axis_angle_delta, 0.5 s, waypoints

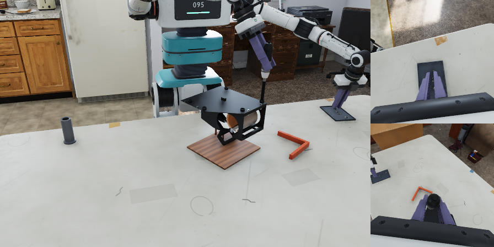R 577 133 328, 38 39 -84, 72 -69 0, 30. L 361 620 34, -32 3 -95, 8 100 0, 11. Base. Camera 1528 -378 659, -86 20 -47, 23 97 0

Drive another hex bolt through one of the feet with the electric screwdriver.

right position: -0.2 0.0 -0.2; rotation: -0.26 0.96 0.11 0.3; gripper: 0.1
